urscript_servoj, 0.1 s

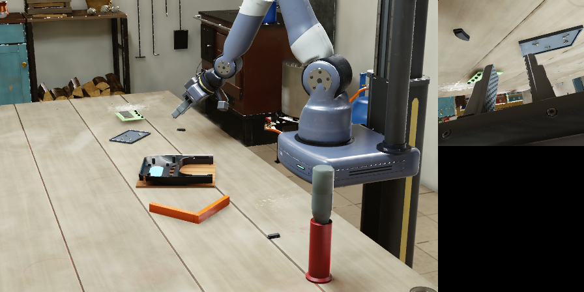R joints 48 33 121 -9 -19 4, 373 -332 79, 51 -50 -70, 68 73 -2, 34. Torso joints 430. Base. Camera 966 1583 604, -34 -89 -30, -94 35 -1
servoj([0.8390, 0.5707, 2.1034, -0.1542, -0.3329, 0.0706])
rq_move(177)
set_torso([0.430])
set_base([0.000, 0.000, 0.0000])

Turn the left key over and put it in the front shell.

servoj([0.9322, 0.6537, 2.0973, -0.1544, -0.4257, 0.0703])
